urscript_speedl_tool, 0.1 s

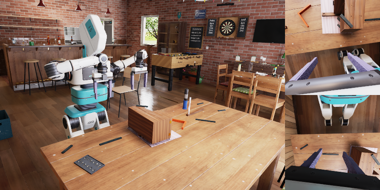R -254 415 1279, 1 100 0, 85 0 53, 87. L -15 420 1582, 0 100 0, -75 0 -66, 128. Base. Camera 1457, 1 30 96, 100 -4 0

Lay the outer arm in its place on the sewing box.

speedl(in_tool([-0.075, -0.173, 0.106, 0.00, 0.04, 0.54]), a=5) # right
rq_move(99) # right
speedl(in_tool([0.000, 0.000, 0.000, 0.00, 0.00, 0.00]), a=5) # left
rq_move(0) # left
set_base([0.000, 0.000, 0.00])
